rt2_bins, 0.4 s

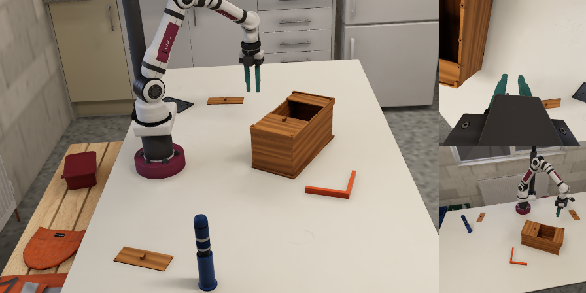R 323 231 170, 0 -1 -100, -95 31 -1, 24. Camera 363 -1603 975, -8 87 -49, 100 5 -8

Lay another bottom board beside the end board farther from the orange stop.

0 99 191 101 128 128 142 178
